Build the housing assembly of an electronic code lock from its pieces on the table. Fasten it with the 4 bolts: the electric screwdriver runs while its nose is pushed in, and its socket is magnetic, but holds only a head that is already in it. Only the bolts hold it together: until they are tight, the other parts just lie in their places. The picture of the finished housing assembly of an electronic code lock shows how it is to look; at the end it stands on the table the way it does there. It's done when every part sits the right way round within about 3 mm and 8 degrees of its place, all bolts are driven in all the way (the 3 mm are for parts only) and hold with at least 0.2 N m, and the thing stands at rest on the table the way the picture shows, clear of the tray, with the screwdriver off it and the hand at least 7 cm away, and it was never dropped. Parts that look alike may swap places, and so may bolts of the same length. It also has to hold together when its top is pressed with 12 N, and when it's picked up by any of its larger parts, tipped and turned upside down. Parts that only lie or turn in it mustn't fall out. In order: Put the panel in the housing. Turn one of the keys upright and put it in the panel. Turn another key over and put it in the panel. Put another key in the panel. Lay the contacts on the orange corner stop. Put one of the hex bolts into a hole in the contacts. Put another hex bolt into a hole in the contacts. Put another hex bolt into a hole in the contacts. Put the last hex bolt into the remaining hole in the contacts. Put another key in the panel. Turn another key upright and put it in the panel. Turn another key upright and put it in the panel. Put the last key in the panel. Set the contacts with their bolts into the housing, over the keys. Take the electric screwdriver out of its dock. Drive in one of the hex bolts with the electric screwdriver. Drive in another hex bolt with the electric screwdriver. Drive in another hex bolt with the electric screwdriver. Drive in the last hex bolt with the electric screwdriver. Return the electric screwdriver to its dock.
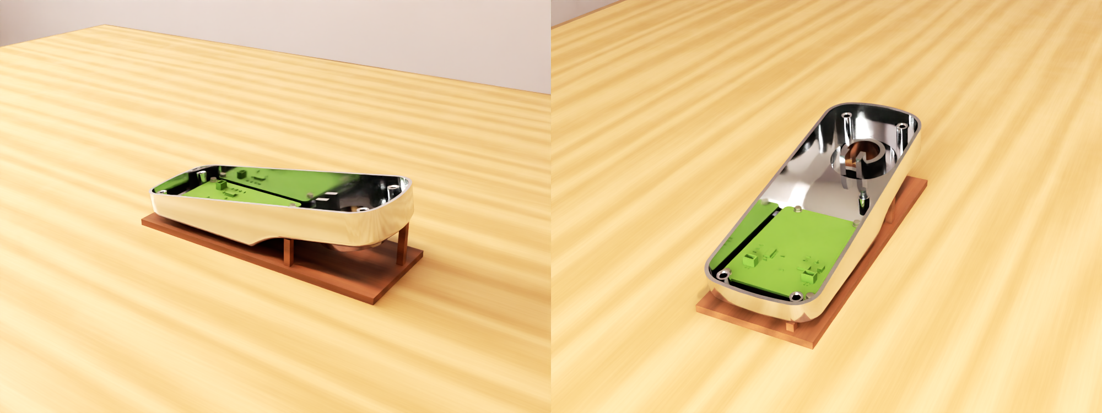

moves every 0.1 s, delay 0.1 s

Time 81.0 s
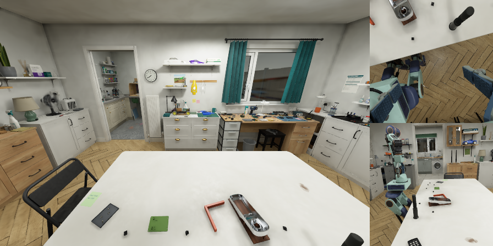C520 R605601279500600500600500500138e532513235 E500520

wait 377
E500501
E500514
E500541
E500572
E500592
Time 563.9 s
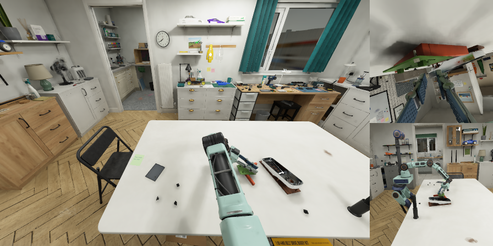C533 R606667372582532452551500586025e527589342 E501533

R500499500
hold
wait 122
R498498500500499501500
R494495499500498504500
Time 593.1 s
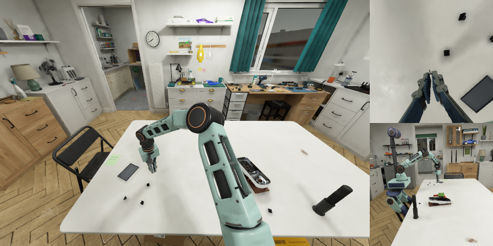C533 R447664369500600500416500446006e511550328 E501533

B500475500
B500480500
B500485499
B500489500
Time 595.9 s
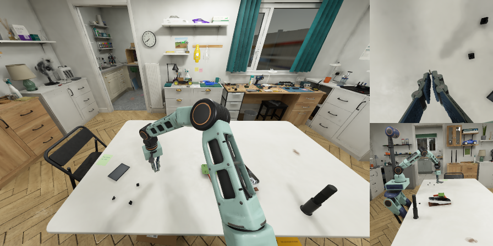C533 R454661369501600500408501461006e514546326 E501533

R549500502505533491500
R551502502507534488500
R549503501509534487500
R548504500511533486500
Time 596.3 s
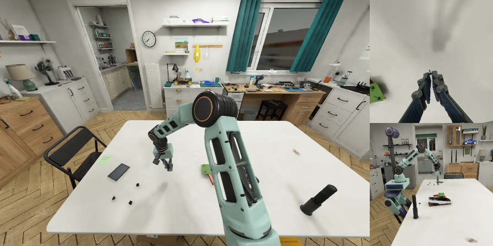C533 R475661369516599505402516510006e515538320 E501533

R548504501512532487500
R545504502513530488500
R546504502516530489500
R548505502518530489500
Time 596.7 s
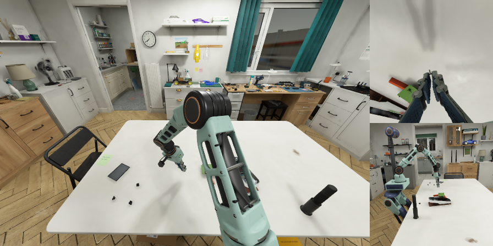C533 R496663370537592511422525557006e509535315 E501533

R549505502520530489500
R551505502521529489500
R544505501520525491500
R534506500517519493500
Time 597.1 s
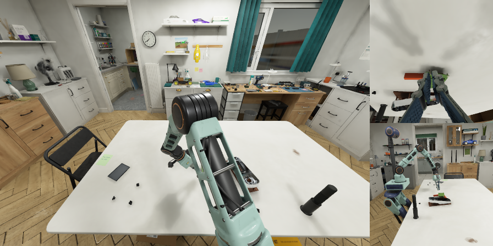C533 R517664370557581516458512590006e501536314 E501533

R522506499511512495500
R510505499505506498500
R503502499502503499500
hold
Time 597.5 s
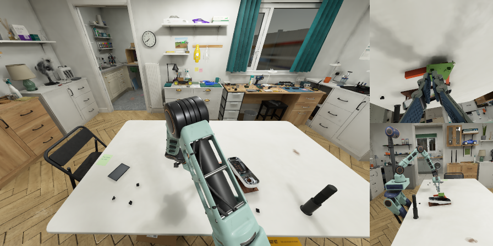C533 R525667370564575517473501596006e496539314 E501533

hold
R500501500
hold
hold
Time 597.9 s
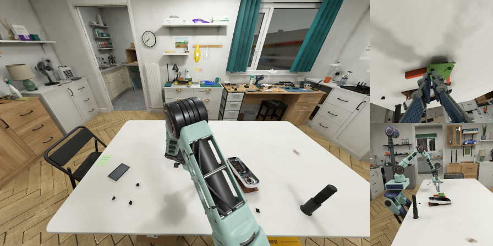C533 R525667370564575517473500596006e496540314 E501533

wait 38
R499503500
R499507500
R499507500
hold
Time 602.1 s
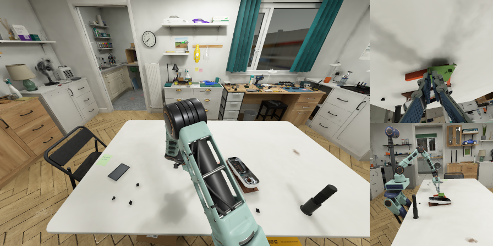C533 R525669370564575517473501596006e495541315 E501533

hold
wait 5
R500502500
hold
hold
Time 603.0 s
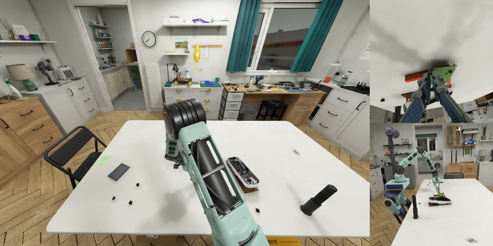C533 R525669370564575517473501596006e495541315 E501533

hold
R501500501
R501500501501500497500
R500500500503500493500
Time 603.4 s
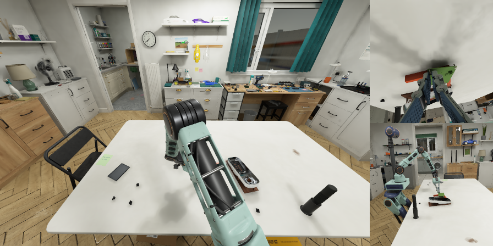C533 R525669370564575517473501596006e495542316 E501533

R498500499504500488500
R498501500504500486500
R497502500504500484500
R496501499505500484500
